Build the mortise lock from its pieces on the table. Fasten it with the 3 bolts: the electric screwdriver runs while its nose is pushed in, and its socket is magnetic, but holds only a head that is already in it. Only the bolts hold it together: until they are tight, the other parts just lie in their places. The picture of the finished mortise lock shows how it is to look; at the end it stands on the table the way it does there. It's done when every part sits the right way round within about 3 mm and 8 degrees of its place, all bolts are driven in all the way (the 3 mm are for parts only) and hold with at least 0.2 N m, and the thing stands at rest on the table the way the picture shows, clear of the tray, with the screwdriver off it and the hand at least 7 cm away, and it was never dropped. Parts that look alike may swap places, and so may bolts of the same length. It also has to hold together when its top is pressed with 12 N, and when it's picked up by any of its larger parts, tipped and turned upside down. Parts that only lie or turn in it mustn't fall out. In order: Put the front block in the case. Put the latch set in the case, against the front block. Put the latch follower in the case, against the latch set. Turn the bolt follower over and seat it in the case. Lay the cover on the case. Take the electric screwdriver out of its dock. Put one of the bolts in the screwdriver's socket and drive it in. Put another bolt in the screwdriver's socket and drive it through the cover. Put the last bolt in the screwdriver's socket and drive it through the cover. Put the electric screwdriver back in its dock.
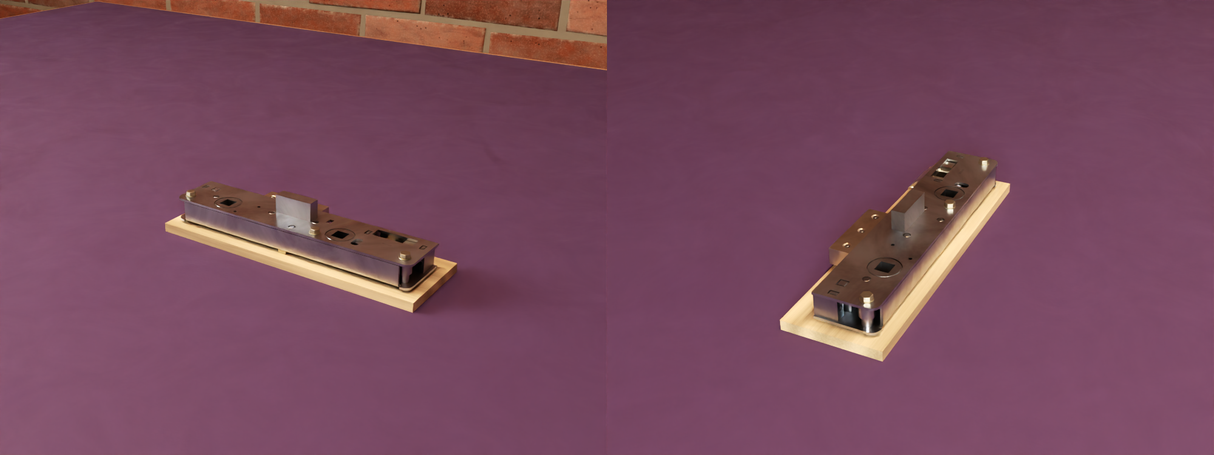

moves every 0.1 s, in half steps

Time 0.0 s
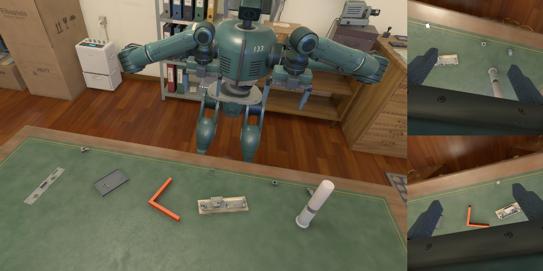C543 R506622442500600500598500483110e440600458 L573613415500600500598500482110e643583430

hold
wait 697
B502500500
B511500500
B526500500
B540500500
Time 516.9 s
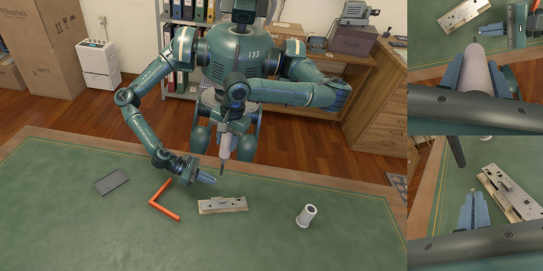C543 R523682384592536484482501402001e431642453 L524634384500600500419500559038e599589396

L480516510
R503500500499500498500 L497512502
hold
hold
hold
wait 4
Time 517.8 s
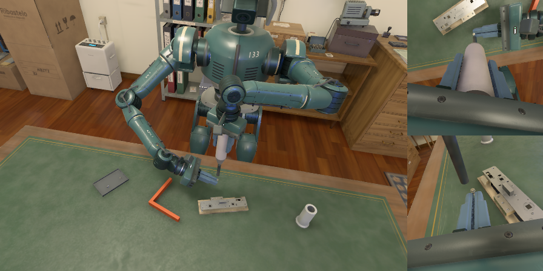C543 R524682384592535483482500402001e432643453 L523636384500600500419500558038e597590396

hold
hold
hold
hold
hold
hold
hold
hold
hold
hold
R500500500
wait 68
R498498501
R498496501
R500494503
R500494503
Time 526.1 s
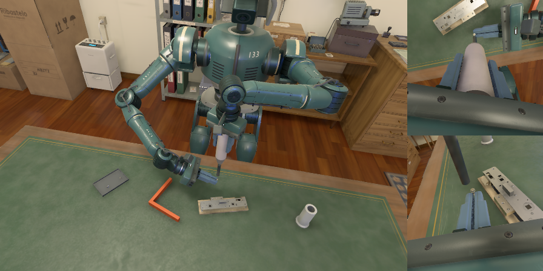C543 R523681384592535483482500402001e431643453 L523636384500600500419500558038e597590396

R500494503502500499500
R500494503
R501494504
R501494504
R500494503502500499500
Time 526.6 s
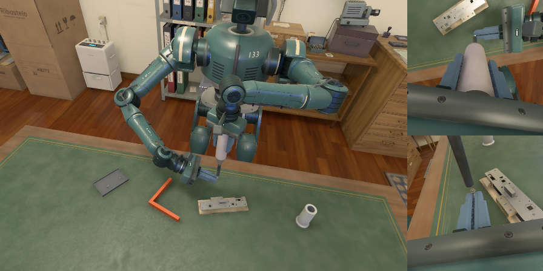C543 R523680385592535484482501402001e431642454 L523636384500600500419500558038e597590396

R498494501
R498492501
R500492503502500499500
R501494502
hold
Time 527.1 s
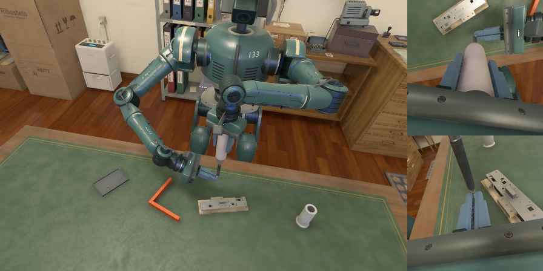C543 R523678385593534484482502402001e430642454 L523636384500600500419500558038e597590396

R500496500
hold
R498496501
hold
R500496500
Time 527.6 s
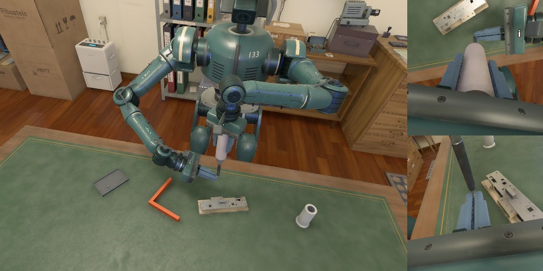C543 R523678386593534484482502402001e430641454 L523636384500600500419500558038e597590396

hold
R500498500
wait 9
R503500500
hold
R504500502
hold
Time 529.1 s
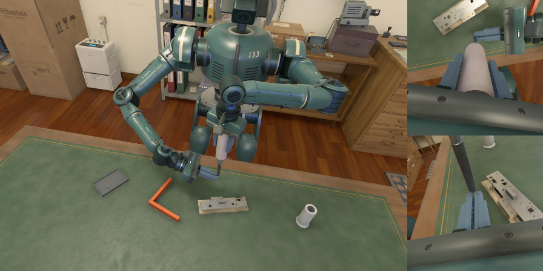C543 R524678386593534484482502402001e430641454 L523636384500600500419500558038e597590396

hold
R498500501
R497500500
hold
R500500497
hold
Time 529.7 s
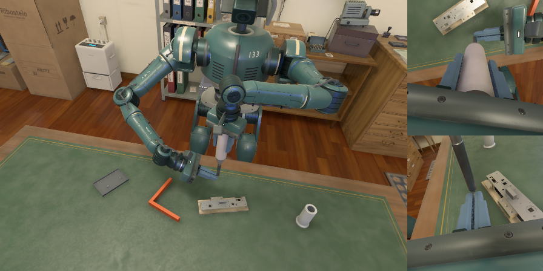C543 R523678385593534484482502402001e430641454 L523636384500600500419500558038e597590396

hold
R502500499
R503500500
R502500503
R499498506
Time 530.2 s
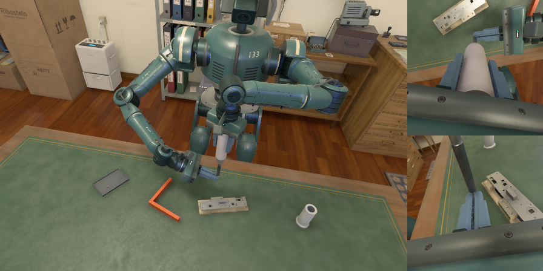C543 R524678386593534484482502402001e430641454 L523636384500600500419500558038e597590396

hold
R496498501
hold
R498500497
hold
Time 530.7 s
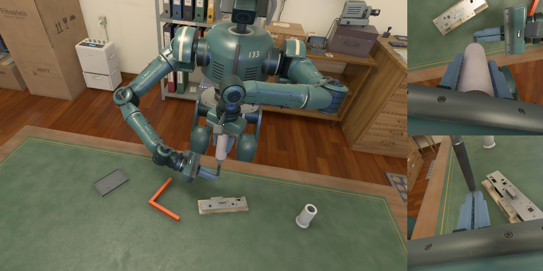C543 R523678385593534484482502402001e430641454 L523636384500600500419500558038e597590396

R500500497 L500498500500506500500
R503498500 L498496501500520500500
L498496501500534500500
R501498502 L498496501500540500500
R498498501 L498498501500540500500
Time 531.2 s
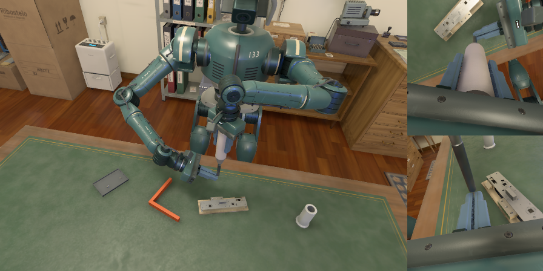C543 R524677385593534484482502402001e430641454 L523636384500600500435500576038e597591396

L498498501500540500500
R500498500 L500498503500538500500
L500498503500538500500
L500498503500540500500
L500500503500540500500
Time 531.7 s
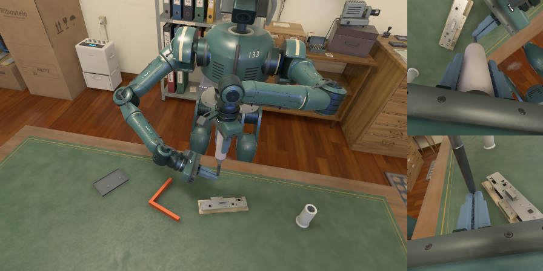C543 R524677385593534484482502402001e430641454 L523636385499600500467500594038e596592396

L500498503500540500500
L498496501500540500500
L498496501500540500500
L498496501500538500500
L500498503500538500500
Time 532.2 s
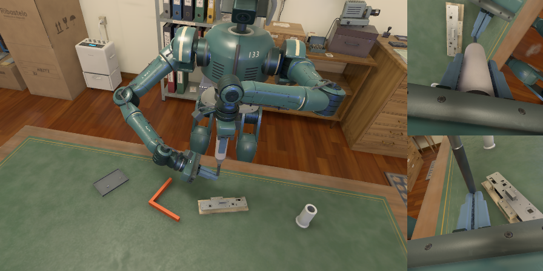C543 R523677385593534484482502402001e430641454 L522636385499600501502499600038e596592396

L500498503500540500500
L500496503500540500500
L500496503500540500500
L501496502500534500500
L501498502500518500500
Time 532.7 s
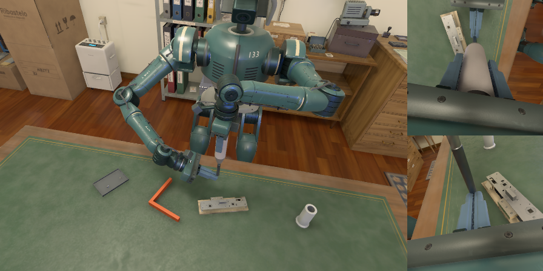C543 R523677385593534484482502402001e430641454 L522636386500600501535500594038e596593396

hold
L500496500
hold
hold
hold
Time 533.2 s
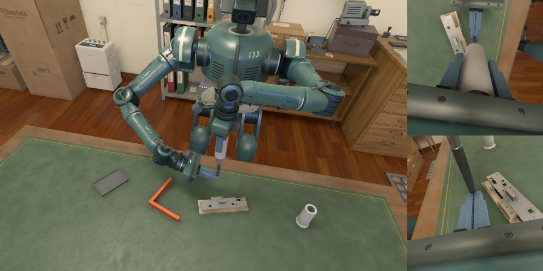C543 R524677385593534484482502402001e430641454 L522636386500600501535499594038e596593396

hold
R500502500500500500514
R500502500500500500508
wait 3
L500498500
hold
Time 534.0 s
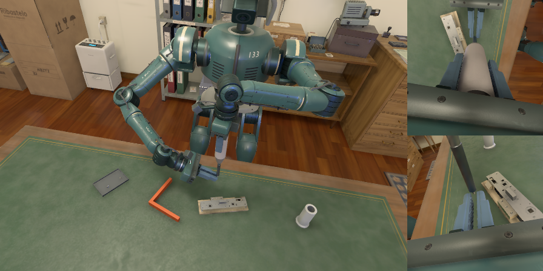C543 R524677385593534484482502402007e430641454 L522636386500600501535500594038e596593396

hold
hold
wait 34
R498500501 L500496500
R492500503 L500488500
R484500502500500500492 L502480496
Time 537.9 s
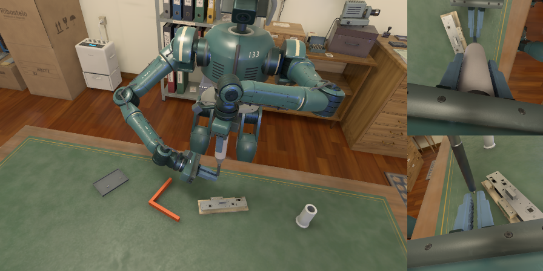C543 R523678386593534484482502402007e429641454 L522636386500600501535499594038e595593396

R475498493500500503500 L513480481
R472500479500500507500 L525488459501500502500
R488506449501500514500 L536510441
R511512427501500519500 L541532435500500503500
R527518418501500522500 L540550436500500503500
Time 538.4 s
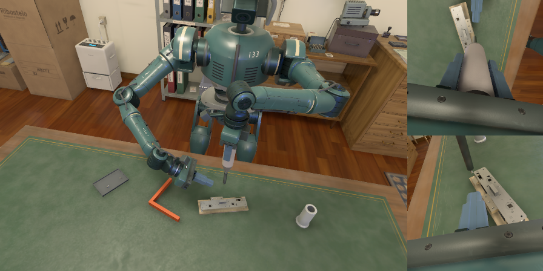C543 R520679376589542484482501402000e432638448 L529636375498600501535500594038e600594396

R532526425501500522500 L536556444501500502500
R525534442500500517500 L524556462501500502500
R514538462500500510500 L515548479
R505534484 L506532491
R502522496 L500516497
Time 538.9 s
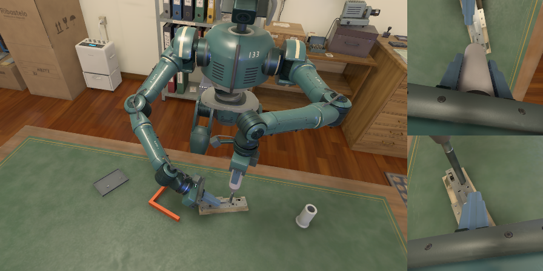C543 R525687363584552485483500401000e446638436 L535650365497600502535499594038e604601396

hold
L498500501
hold
hold
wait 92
R500502500
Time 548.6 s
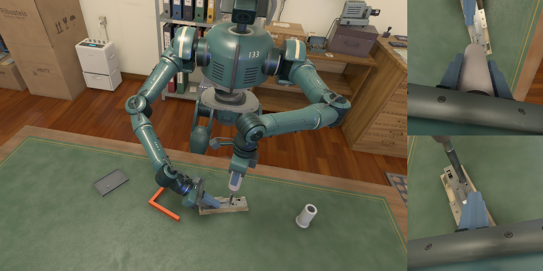C543 R525688363584552485482500402000e446639436 L535651365497600502535499594038e604602396

R500504500
R500506500
R500508500
R500508500
R500508500
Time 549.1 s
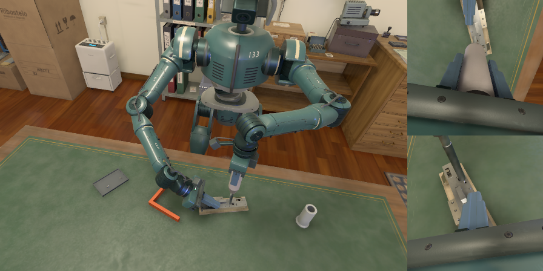C543 R525690363584552485483500402000e447640436 L535651365497600502535499594038e604602396

R498508501
R500510503
hold
hold
hold
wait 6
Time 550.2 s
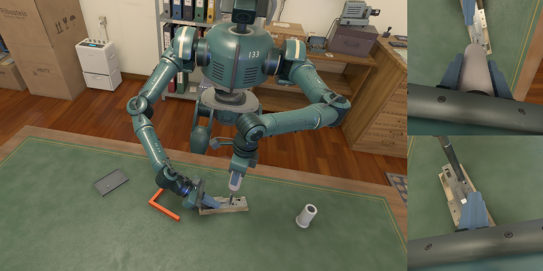C543 R525690363584552485482499402000e447640436 L535651365497600502535500594038e604602396

Re506516508
hold
hold
R498510501
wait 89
L502498499
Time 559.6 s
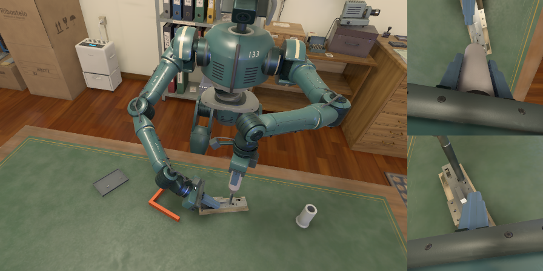C543 R525690363584552485482499402000e448642437 L535651365497600502535500594038e604602396

L502500496
L502500496
L502500499
L500500500
L500502500
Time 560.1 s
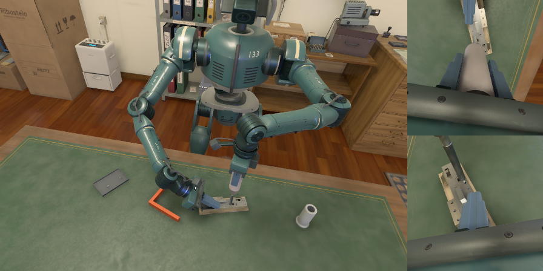C543 R525690363584552485482499402000e448642437 L535652365497600502535500594038e604602396

hold
L500500500
hold
L500500497
L500502497
hold
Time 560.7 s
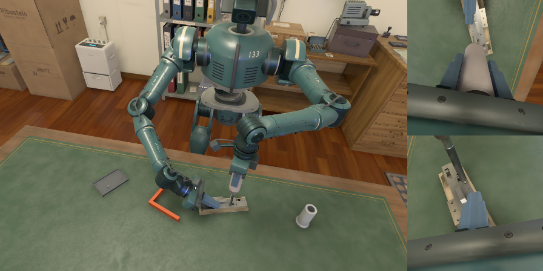C543 R525690363584552485482499402000e448642437 L535652365497600502535500594038e604602396

L500498500
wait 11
L497498500
L497500500
L500500500
hold
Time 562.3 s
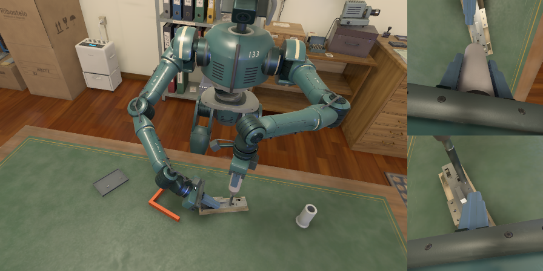C543 R525690363584551485482499402000e448642437 L535653365497600501535500594038e604602396

hold
L501498502
hold
L500498503
L498498501
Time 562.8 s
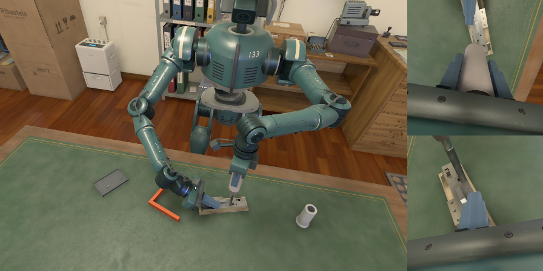C543 R525690363584552485482499402000e448642437 L535653365497600501535500594038e605602396

hold
L499498498
L500496497
hold
L502498499
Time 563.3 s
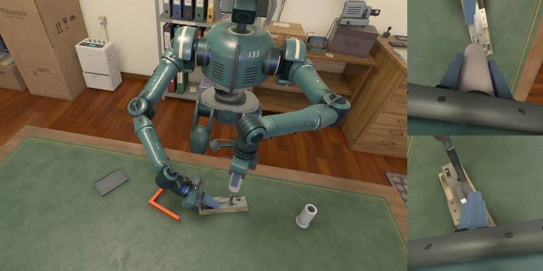C543 R525690363584552485482499402000e448642437 L535653365497600502535500594038e604602396

L503498500
hold
L501498502
L500500500
hold
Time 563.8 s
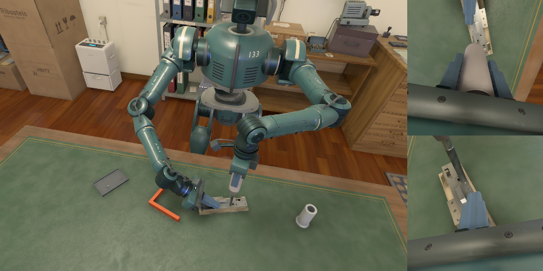C543 R525690363584552485482499402000e448642437 L535653365497600501535500594038e605602396

L500500500
L500500500
L500502500
L500502500502500499500
hold
L500500500
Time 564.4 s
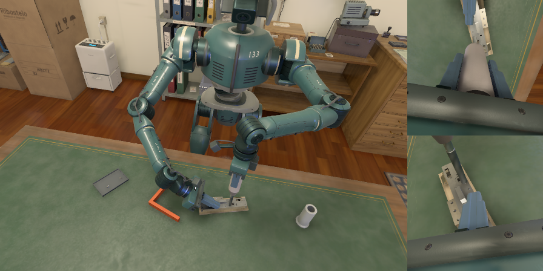C543 R525690363584552485482499402000e448642437 L535653365497600501535500594038e604603396

L500502500
hold
L500502500
L500504500
L500506500
L500498500
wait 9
L500502500
L500506500
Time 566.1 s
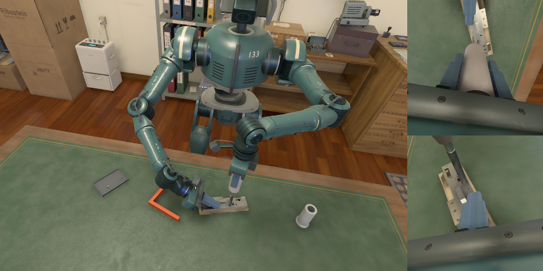C543 R525690363584552485482499402000e448642437 L535653365497600502535500594038e604603396

L500510500
L500510500
L500508500
L500510500
hold
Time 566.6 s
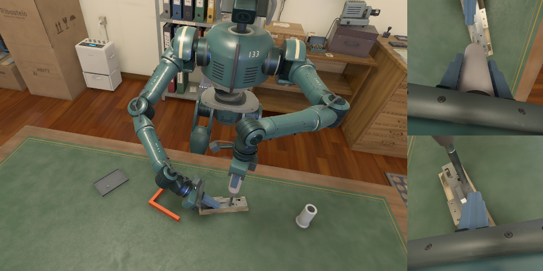C543 R525690363584552484482499402000e448642437 L535654365497600501535500594038e604603396

hold
L500510500
hold
hold
L500510500
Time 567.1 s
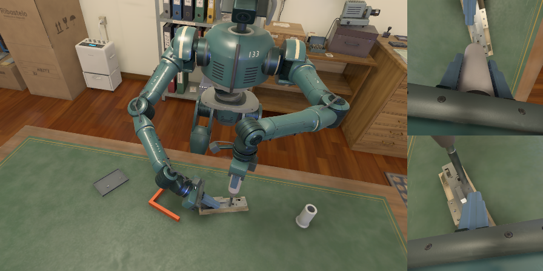C543 R525690363584552484482499402000e448642437 L535654365497600501535500594038e604603396

hold
hold
L500510500
hold
L500512500
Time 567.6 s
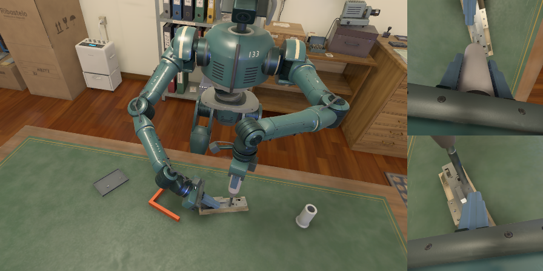C543 R525690363584552484482499402000e448642437 L535655365497600501535500594038e604603396

hold
hold
hold
hold
hold
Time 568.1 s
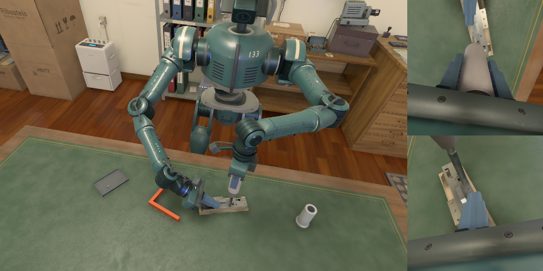C543 R525690363584552484482499402000e448642437 L535655365497600501535500594038e604604396

L500510500
L500512500
hold
hold
hold
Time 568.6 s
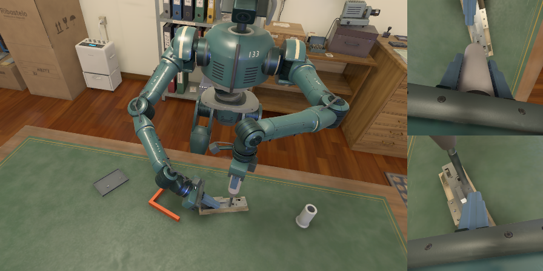C543 R525690363584552484482499402000e448642437 L535655365497600501535500594038e604604396

hold
hold
hold
L500512500
hold
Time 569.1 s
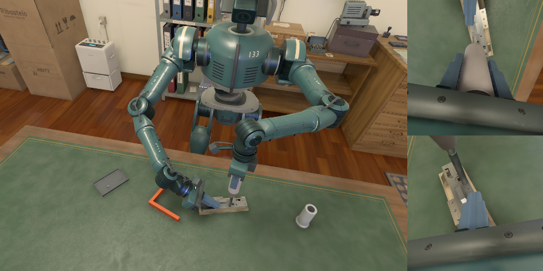C543 R525690363584552484482499402000e448642437 L535655365497600501535500594038e604604396

hold
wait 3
Le503518500
Re500500500
Le503512500
hold
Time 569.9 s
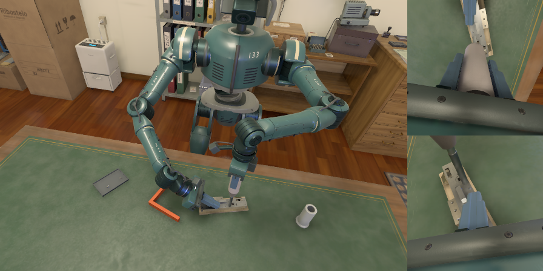C543 R525690363584552485482499402000e447642437 L535655365497600501535500594038e604604395

L500510500
L500506500
L500500500
L502496499
L502494499
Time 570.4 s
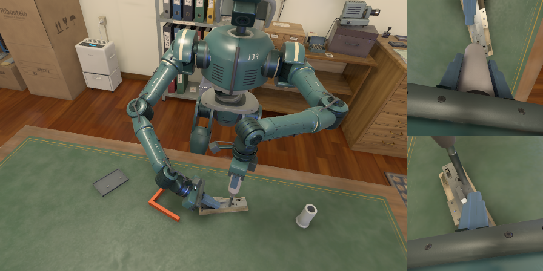C543 R525690363584551485482499402000e447643437 L535654365497600501535500594038e604605396

L500492500
L501486502
L501478502
R498508504 L500476500
L499484498
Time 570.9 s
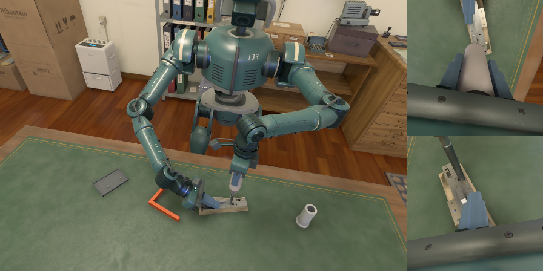C543 R525690363584552485482499402000e446643437 L535651365497600502535499594038e604603396

R498510501 L499490498
hold
hold
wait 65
R500506503
R500500503
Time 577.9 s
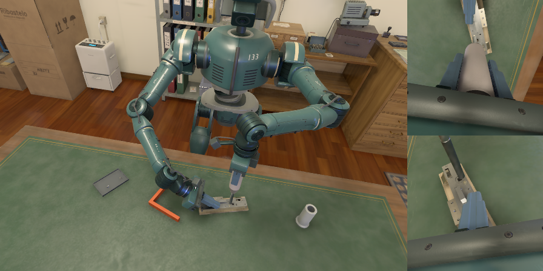C543 R525690363584552485482499402000e446643437 L535650365497600502535499594038e604603396

R498488501502500503514
R494468502502502503510
R476452505509504506500
R443450514521512512500
R415456520531518519500
